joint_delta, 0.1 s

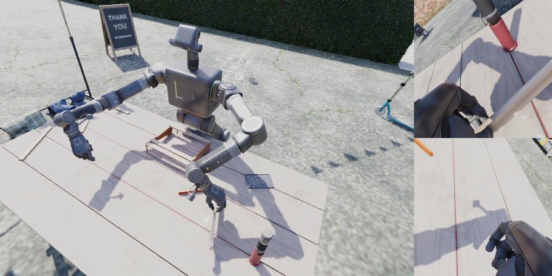R joints 64 33 -39 59 80 -92 -39, 563 -258 127, -29 -1 -96, 52 84 -16, 28, tips 16 17 107, 17 76 108, 6 43 74, -10 40 66, -21 39 59. L joints 97 49 -119 88 71 -94 145, 476 416 75, 0 0 -100, 23 -97 0, 2, tips 17 -41 121, 19 -59 124, 5 -58 124, -12 -56 121, -28 -58 110. Torso joints 275. Base. Camera 983 611 948, -68 -35 -65, -49 87 5

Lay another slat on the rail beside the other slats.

R508497505491502491556499i500500500m500500500l500500500 L542479524528532435512498t499473486i501522490m500511495r500501499l500499500
